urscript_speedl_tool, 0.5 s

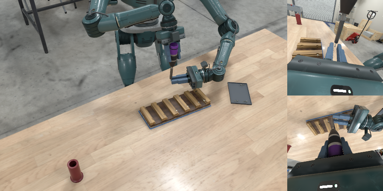R 131 716 967, 18 92 -36, 89 0 46, 36. L 141 850 974, -99 8 -14, -14 0 99, 12. Base. Camera 949, 0 70 72, 100 -1 0

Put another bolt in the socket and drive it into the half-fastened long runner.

speedl(in_tool([-0.026, -0.069, 0.014, -0.01, -0.06, -0.01]), a=5) # right
rq_move(255) # right
speedl(in_tool([-0.012, -0.015, -0.083, 0.04, -0.25, -0.52]), a=5) # left
rq_move(212) # left
set_base([0.000, 0.000, 0.000])
